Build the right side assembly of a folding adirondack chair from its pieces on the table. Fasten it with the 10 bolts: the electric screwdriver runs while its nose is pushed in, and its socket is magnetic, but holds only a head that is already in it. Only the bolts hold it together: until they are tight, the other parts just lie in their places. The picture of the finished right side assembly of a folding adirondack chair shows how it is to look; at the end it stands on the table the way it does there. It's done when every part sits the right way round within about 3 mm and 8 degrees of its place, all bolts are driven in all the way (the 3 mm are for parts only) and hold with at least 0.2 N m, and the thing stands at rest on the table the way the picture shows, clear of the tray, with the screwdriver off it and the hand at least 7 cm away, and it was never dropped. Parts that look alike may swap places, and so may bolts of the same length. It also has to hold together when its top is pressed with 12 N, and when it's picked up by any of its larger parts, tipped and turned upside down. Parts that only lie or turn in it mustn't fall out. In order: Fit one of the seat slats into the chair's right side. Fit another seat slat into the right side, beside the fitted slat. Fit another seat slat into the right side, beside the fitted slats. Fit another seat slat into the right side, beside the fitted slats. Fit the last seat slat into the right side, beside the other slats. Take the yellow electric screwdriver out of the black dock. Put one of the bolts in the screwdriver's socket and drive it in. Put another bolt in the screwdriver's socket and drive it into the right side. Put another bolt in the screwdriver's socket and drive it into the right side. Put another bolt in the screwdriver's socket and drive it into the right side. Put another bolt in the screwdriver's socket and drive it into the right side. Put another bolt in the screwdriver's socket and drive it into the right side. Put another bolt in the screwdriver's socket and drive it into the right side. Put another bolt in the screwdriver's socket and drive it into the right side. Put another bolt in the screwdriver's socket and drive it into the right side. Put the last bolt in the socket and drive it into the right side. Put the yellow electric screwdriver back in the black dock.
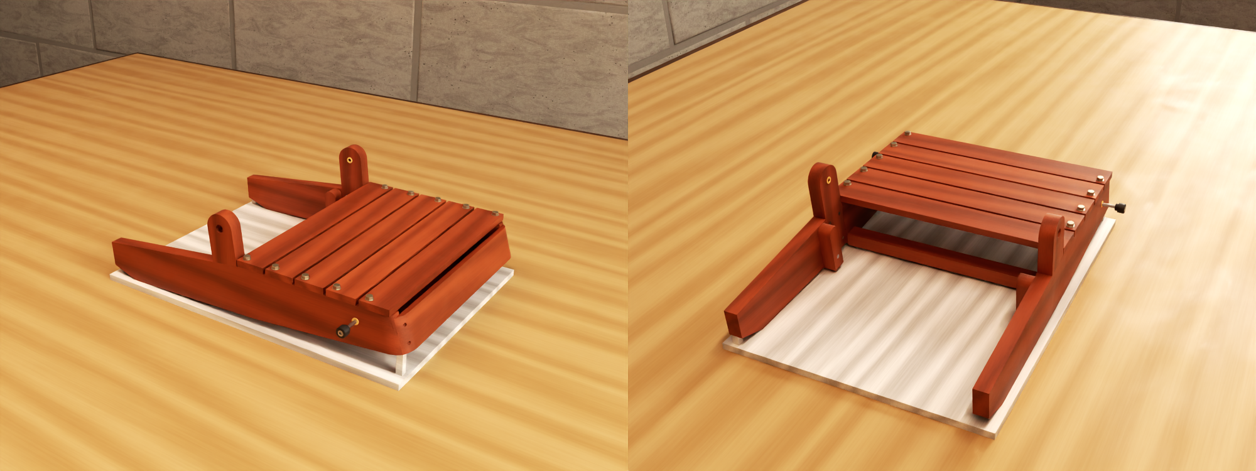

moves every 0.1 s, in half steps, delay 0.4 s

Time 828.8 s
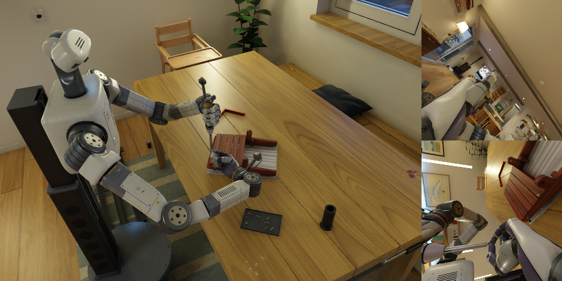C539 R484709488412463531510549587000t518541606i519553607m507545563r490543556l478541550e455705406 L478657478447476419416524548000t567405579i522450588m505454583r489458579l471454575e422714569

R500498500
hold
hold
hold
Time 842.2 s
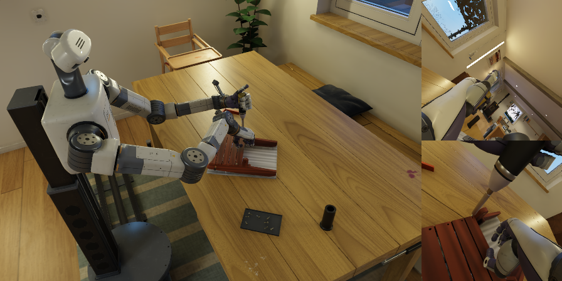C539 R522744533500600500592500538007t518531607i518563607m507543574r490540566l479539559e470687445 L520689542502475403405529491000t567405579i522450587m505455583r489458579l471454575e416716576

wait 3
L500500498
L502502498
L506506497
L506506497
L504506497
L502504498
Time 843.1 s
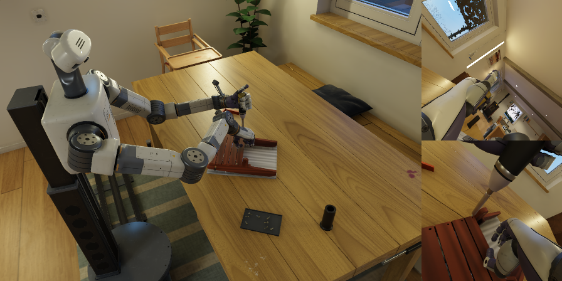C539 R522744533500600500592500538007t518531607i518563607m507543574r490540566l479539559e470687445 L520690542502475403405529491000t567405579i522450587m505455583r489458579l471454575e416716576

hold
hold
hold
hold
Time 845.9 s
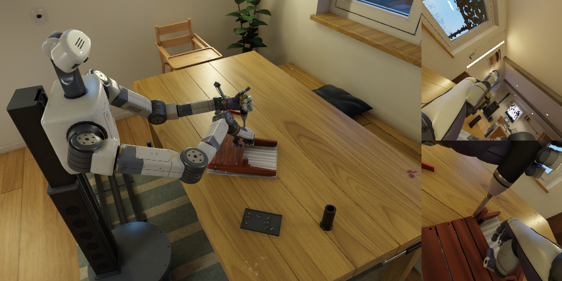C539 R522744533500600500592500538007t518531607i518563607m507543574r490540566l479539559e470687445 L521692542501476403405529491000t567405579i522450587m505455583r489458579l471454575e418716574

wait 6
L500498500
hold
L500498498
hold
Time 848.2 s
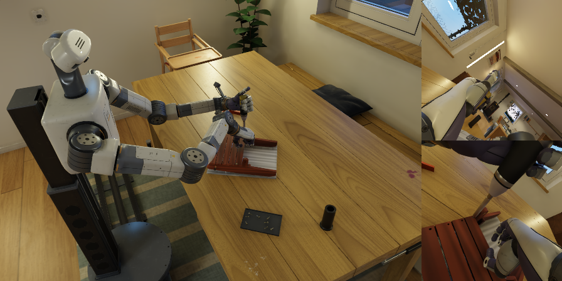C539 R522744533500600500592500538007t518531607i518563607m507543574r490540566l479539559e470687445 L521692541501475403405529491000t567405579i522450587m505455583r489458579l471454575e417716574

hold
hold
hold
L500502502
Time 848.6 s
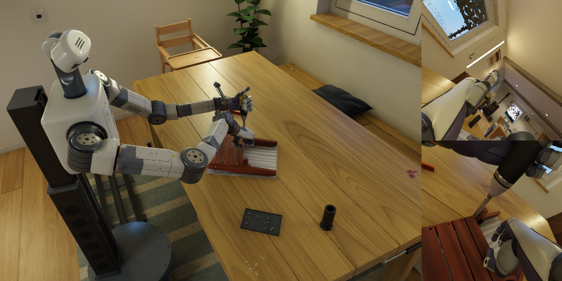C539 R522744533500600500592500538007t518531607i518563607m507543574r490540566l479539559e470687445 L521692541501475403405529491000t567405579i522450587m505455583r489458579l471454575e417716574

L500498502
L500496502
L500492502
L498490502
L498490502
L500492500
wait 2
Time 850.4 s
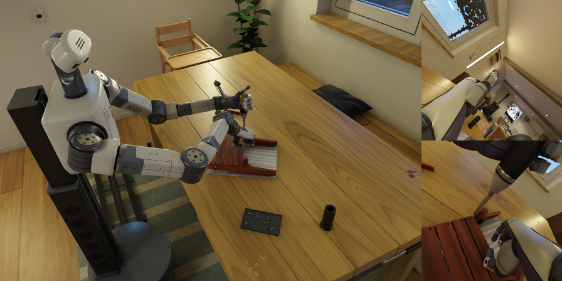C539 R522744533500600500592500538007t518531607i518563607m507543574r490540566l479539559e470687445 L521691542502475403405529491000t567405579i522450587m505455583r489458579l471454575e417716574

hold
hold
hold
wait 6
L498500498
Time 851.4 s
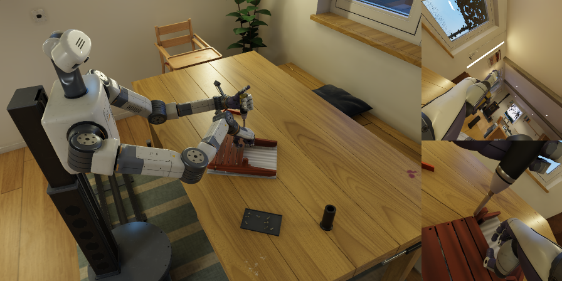C539 R522744533500600500592500538007t518531607i518563607m507543574r490540566l479539559e470687445 L521691542502475403405529491000t567405579i522450587m505455583r489458579l471454575e417716574

L498502498
L498504498
L500504498
hold
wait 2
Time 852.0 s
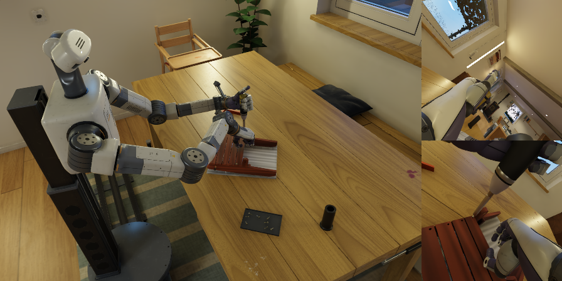C539 R522744533500600500592500538007t518531607i518563607m507543574r490540566l479539559e470687445 L521691542502475403405529491000t567405579i522450587m505455583r489458579l471454575e417716574

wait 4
L500502500
L500504500
L500504500
L500504500
hold
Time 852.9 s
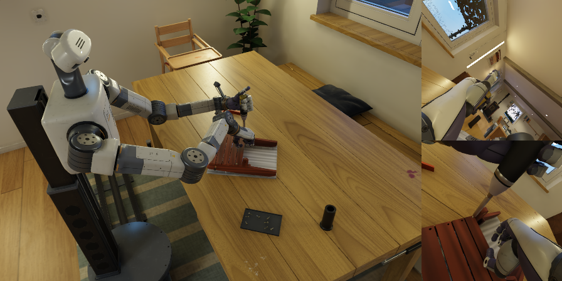C539 R522744533500600500592500538007t518531607i518563607m507543574r490540566l479539559e470687445 L521692542502475403405529491000t567405579i522450587m505455583r489458579l471454575e417716574

hold
hold
hold
hold
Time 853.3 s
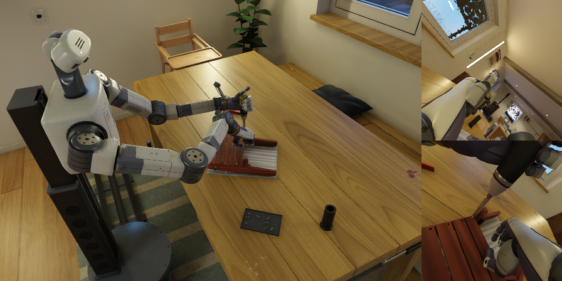C539 R522744533500600500592500538007t518531607i518563607m507543574r490540566l479539559e470687445 L521692542501475403405529491000t567405579i522450587m505455583r489458579l471454575e417716574

hold
hold
hold
hold
hold
L500502500
L500500500
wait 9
L502498500
hold
L502496500
L502496500
L502496500
L502498498
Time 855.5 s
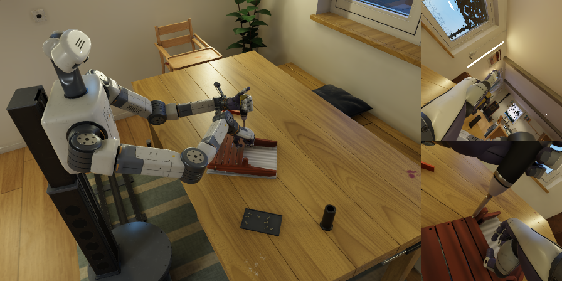C539 R522744533500600500592500538007t518531607i518563607m507543574r490540566l479539559e470687445 L521692542502475403405529491000t567405579i522450587m505455583r489458579l471454575e417716574

hold
hold
L500500500
hold
L498500502
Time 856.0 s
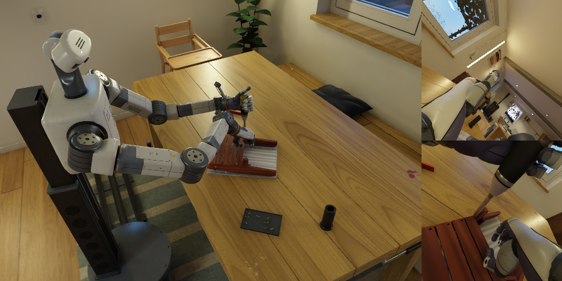C539 R522744533500600500592500538007t518531607i518563607m507543574r490540566l479539559e470687445 L522692541502475403405529491000t567405579i522450587m505455583r489458579l471454575e418716574

L498502502
L496502503
L498504500
L498504500
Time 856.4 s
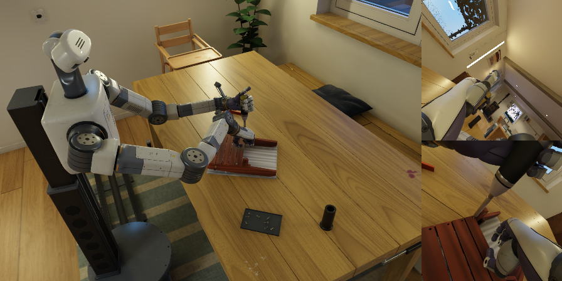C539 R522744533500600500592500538007t518531607i518563607m507543574r490540566l479539559e470687445 L522692541502475403405529491000t567405579i522450587m505455583r489458579l471454575e418716573

hold
hold
hold
hold
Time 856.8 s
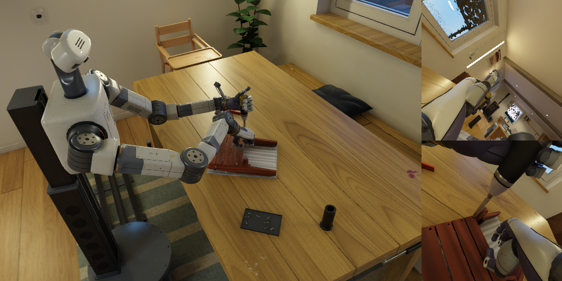C539 R522744533500600500592500538007t518531607i518563607m507543574r490540566l479539559e470687445 L521692542501475403405529491000t567405579i522450587m505455583r489458579l471454575e418716574

L500498500
hold
hold
hold
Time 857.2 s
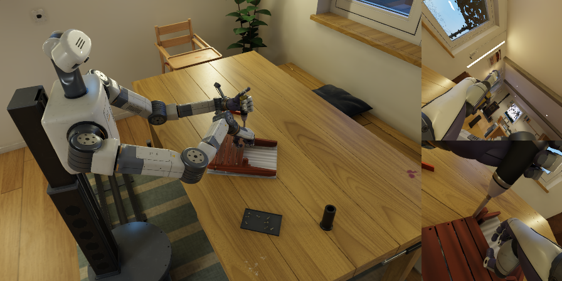C539 R522744533500600500592500538007t518531607i518563607m507543574r490540566l479539559e470687445 L521693542502475403405529491000t567405579i522450587m505455583r489458579l471454575e418716574

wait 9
L498500498
L498502498
L498502498
hold
L500500498
L500502498
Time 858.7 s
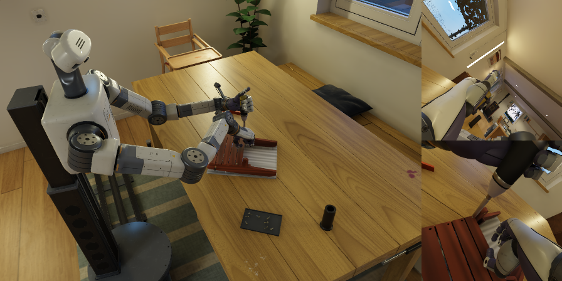C539 R522744533500600500592500538007t518531607i518563607m507543574r490540566l479539559e470687445 L521693542502475403405529491000t567405579i522450587m505455583r489458579l471454575e418716574

L500502500
L500502500
L500502500
L500504498
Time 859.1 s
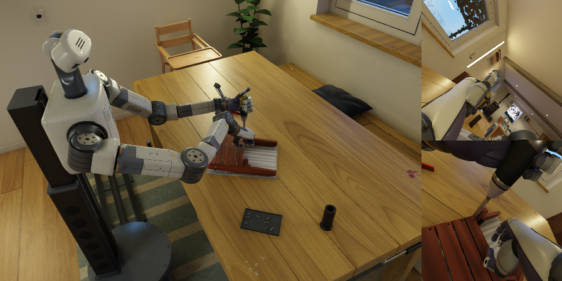C539 R522744533500600500592500538007t518531607i518563607m507543574r490540566l479539559e470687445 L521693542501475403405529491000t567405579i522450587m505455583r489458579l471454575e417716573

hold
L500506500
hold
L500506500
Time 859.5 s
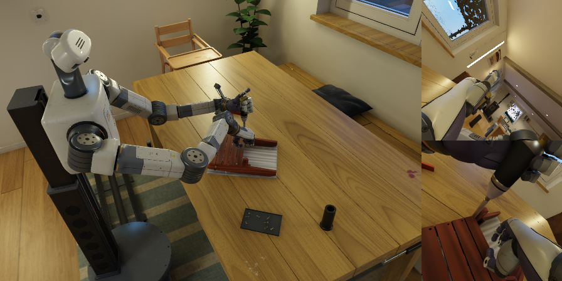C539 R522744533500600500592500538007t518531607i518563607m507543574r490540566l479539559e470687445 L521694542501475403405529491000t567405579i522450587m505455583r489458579l471454575e418716573

L500506500
hold
L500508502
hold
hold
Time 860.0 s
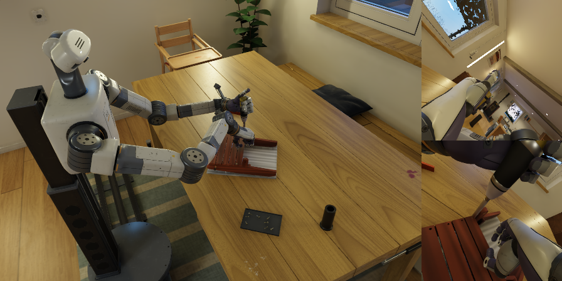C539 R522744533500600500592500538007t518531607i518563607m507543574r490540566l479539559e470687445 L521694541501476403405529491000t567405579i522450587m505455583r489458579l471454575e418716573

hold
hold
hold
hold
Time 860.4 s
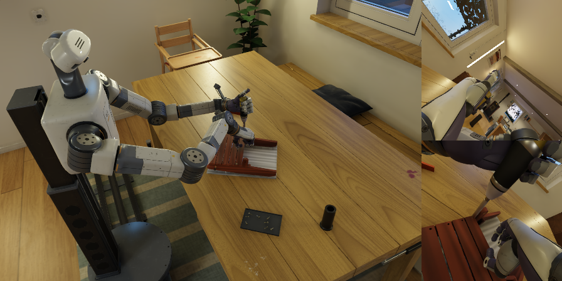C539 R522744533500600500592500538007t518531607i518563607m507543574r490540566l479539559e470687445 L521694541501476403405530491000t567405579i522450587m505455583r489458579l471454575e418716573

L500508502
hold
hold
L500508500
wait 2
L502508502
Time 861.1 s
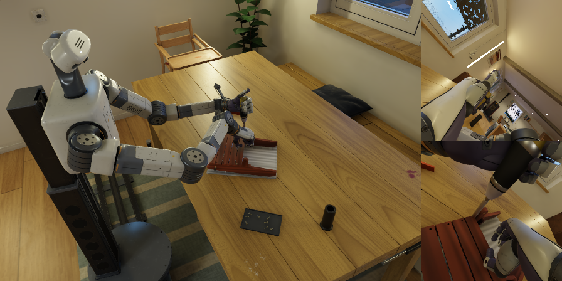C539 R522744533500600500592500538007t518531607i518563607m507543574r490540566l479539559e470687445 L521695541501476403405530491000t567406579i522450587m505455583r489458579l471454575e418716573

hold
hold
L500508502
hold
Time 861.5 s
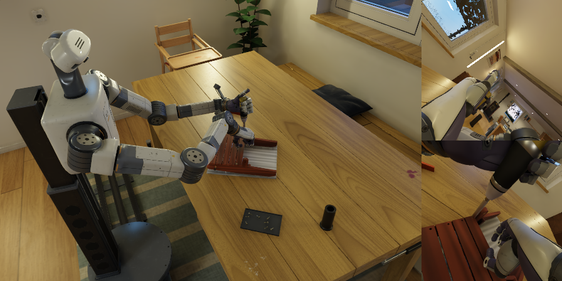C539 R522744533500600500592500538007t518531607i518563607m507543574r490540566l479539559e470687445 L521695541501476403405530491000t567406579i522450587m505455583r489458579l471454575e418716573

L500510502
hold
hold
hold
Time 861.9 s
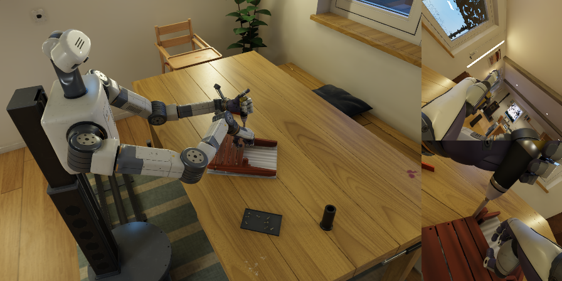C539 R522744533500600500592500538007t518531607i518563607m507543574r490540566l479539559e470687445 L521695541501476403405530491000t567406579i522450587m505455583r489458579l471454575e418716573

hold
hold
hold
hold
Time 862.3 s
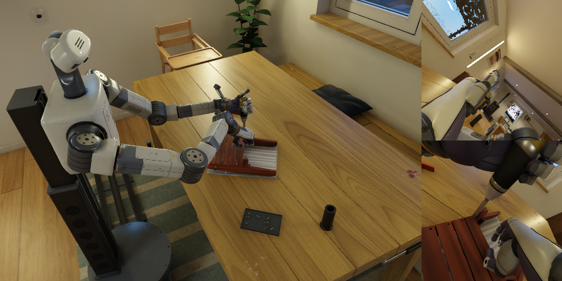C539 R521744533500600500592500538007t518531607i518563607m507543574r490540566l479539559e470687445 L521695541501476403405530491000t567406579i522450587m505455583r489458579l471454575e418716573

hold
hold
hold
hold
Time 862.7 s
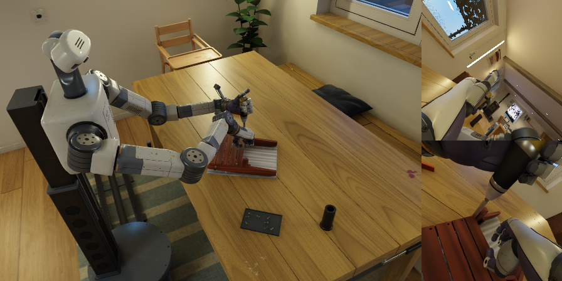C539 R522744533500600500592500538007t518531607i518563607m507543574r490540566l479539559e470687445 L521695541501476403405530491000t567406579i522450587m505455583r489458579l471454575e418716573

hold
L500508502
hold
hold
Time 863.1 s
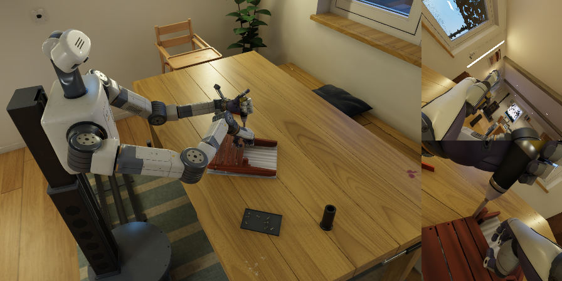C539 R522744533500600500592500538007t518531607i518563607m507543574r490540566l479539559e470687445 L521695541501476403405530491000t567406579i522450587m505455583r489458579l471454575e418716573

hold
L500510502
hold
hold
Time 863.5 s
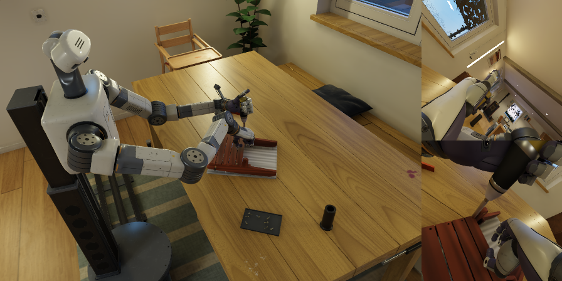C539 R522744533500600500592500538007t518531607i518563607m507543574r490540566l479539559e470687445 L521695541501476403405530491000t567406579i522450587m505455583r489458579l471454575e418716573

hold
hold
hold
L502508500
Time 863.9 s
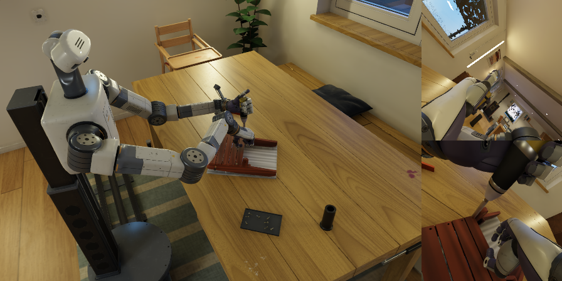C539 R522744533500600500592500538007t518531607i518563607m507543574r490540566l479539559e470687445 L521695542501476403405530491000t567406579i522450587m505455583r489458579l471454575e418716573

hold
hold
L500510502
Le499498504
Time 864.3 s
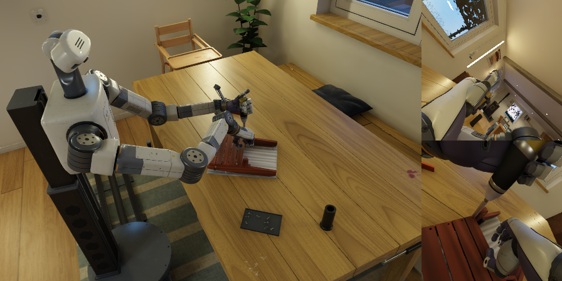C539 R522744533500600500592500538007t518531607i518563607m507543574r490540566l479539559e470687445 L521695542501476403405530491000t567406579i522450587m505455583r489458579l471454575e418716573

hold
L502508502
hold
hold
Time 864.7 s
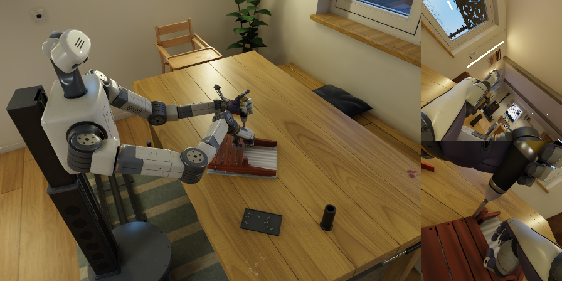C539 R522744533500600500592500538007t518531607i518563607m507543574r490540566l479539559e470687445 L521696541501476403405530491000t567406579i522450587m505455583r489458579l471454575e418716573

hold
L500508502
hold
hold
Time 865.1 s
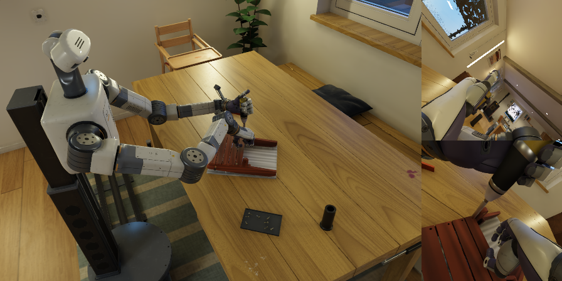C539 R521744533500600500592500538007t518531607i518563607m507543574r490540566l479539559e470687445 L521696541501476403405530491000t567406579i522450587m505455583r489458579l471454575e418716573

hold
hold
hold
hold
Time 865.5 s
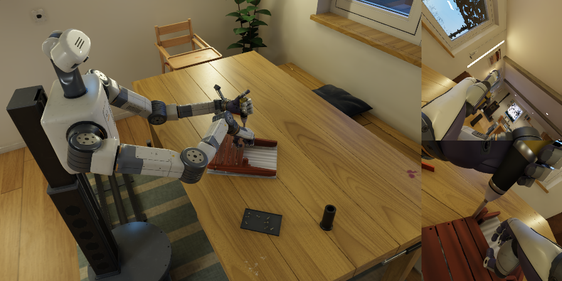C539 R521744533500600500592500538007t518531607i518563607m507543574r490540566l479539559e470687445 L521696541501476403405530491000t567406579i522450587m505455583r489458579l471454575e418716573

hold
Li500502496
L500508500
hold
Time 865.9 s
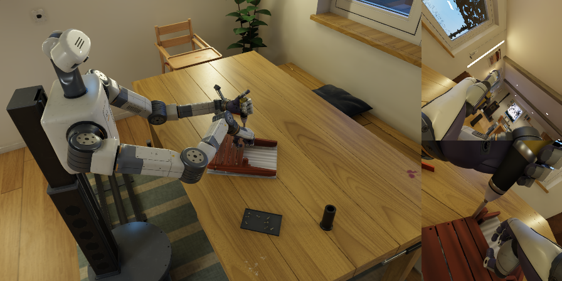C539 R522744533500600500592500538007t518531607i518563607m507543574r490540566l479539559e470687445 L521696541501476403405530491000t567406579i522450587m505455583r489458579l471454575e418716573

Lm500501495
hold
hold
hold
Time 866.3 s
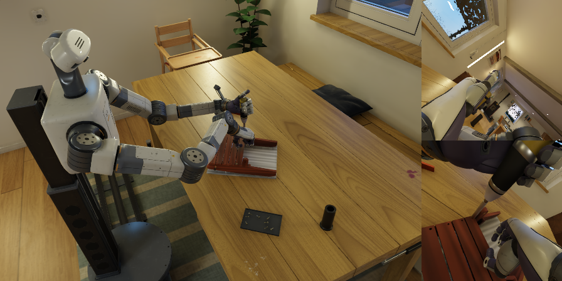C539 R522744533500600500592500538007t518531607i518563607m507543574r490540566l479539559e470687445 L521696541502476403405530491000t568406580i522450587m505455583r489458579l471454575e418716573

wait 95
L500506502
R500498500 L500502502
R500492500 L500498502
R501484496 L500490502
R500478488500496502500 L500482502
R497470470500488502500 L500468502
R496466450501480504500 L498458500
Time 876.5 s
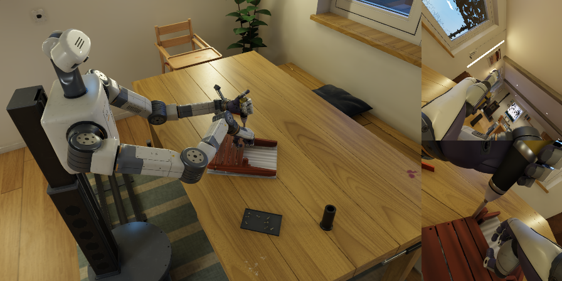C539 R521744533500600500592500538007t518531607i518563607m507543574r490540566l479539559e470687445 L521696541501476403405530492000t568406580i522450587m505455583r489458579l471454575e418716573

R495464432503472504500 L495456497
R494468418503464506500 L489458496500502500500r500500496
R493470410503460506500e500476392 L476460492500506500500
R490470402501460506500 L457460487502510500500
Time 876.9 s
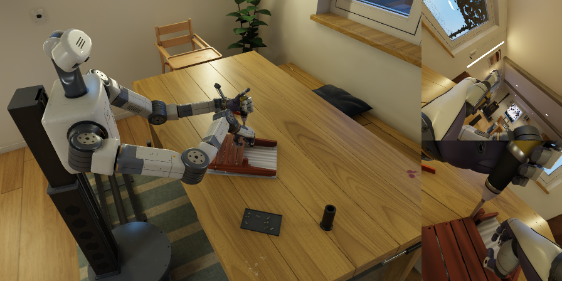C539 R521740531500600500591500541007t518531607i518563607m507543574r490540566l479539559e471685441 L521693542501475403405529491000t568406580i522451587m505455583r489458579l471454575e417716574

R488472403501460506500 L434460479502514500500e459510533
R487474401503458508500 L414462472502520500500
R492478402503458508500 L403464468500522502500
R494480404503460508500 L401464468500524502500
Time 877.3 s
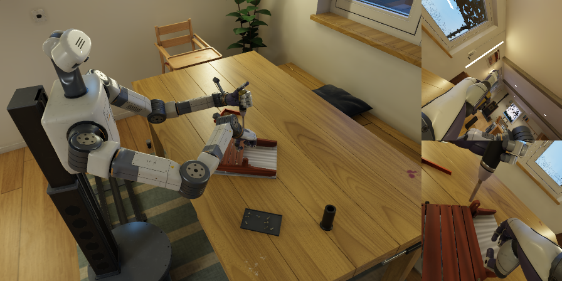C539 R520733515497600501579502561007t518531607i518563607m507543574r490540566l479539559e472682422 L519685541500475403405529493000t568406580i522451587m505455583r489458579l471454575e416716576

R494484404501460506500 L401462464500524500500e453508534
R494486404501458506500 L401462464502526500500
R494486404501458508500 L401460464502526500500
R494486404503458508500 L403460468502524500500
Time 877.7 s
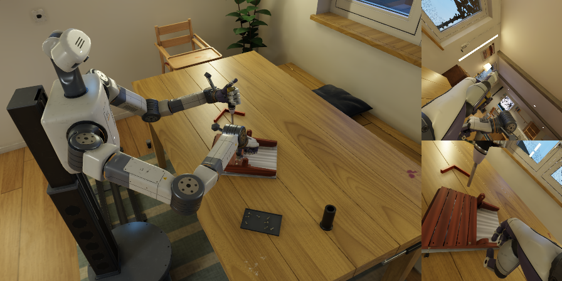C539 R518728496493600501560503580007t518531607i518563607m507543574r490540566l479539559e468678403 L503677536489475404404528504000t568406580i522451587m505455583r489458579l471454575e407718583

R492490404503460508500 L414464470500520500500
R489494400501460506500 L425470476500518500500
R490496402501460506500e485490474 L449480484500514500500e482494515
R492496404501458506500 L468488491
